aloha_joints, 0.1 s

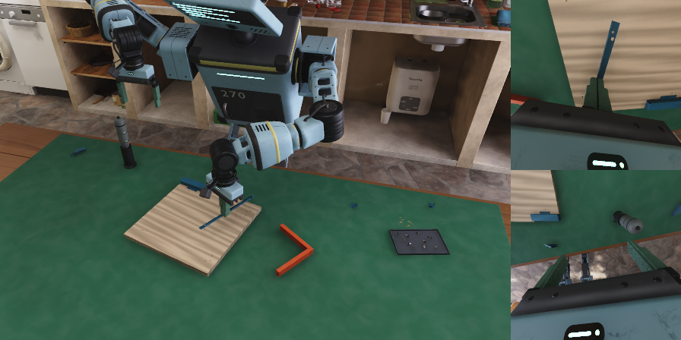R joints 19 130 29 129 129 -75 48, 361 -286 277, 0 0 -100, 0 -100 0, 110. L joints 119 18 -97 78 -88 80 29, 576 71 64, -1 -4 -100, -51 -86 4, 1. Torso joints 356. Base. Camera 1397 412 889, -76 -23 -60, -28 96 -1
[2.075, 0.316, -1.694, 1.353, -1.539, 1.403, 0.503, 0.01, 0.339, 2.273, 0.506, 2.254, 2.256, -1.317, 0.846, 1.00, 0.356, 0.000, 0.000, 0.000]

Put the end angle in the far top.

[2.068, 0.300, -1.685, 1.233, -1.524, 1.410, 0.530, 0.04, 0.339, 2.273, 0.506, 2.254, 2.256, -1.318, 0.845, 1.00, 0.356, 0.000, 0.000, 0.000]
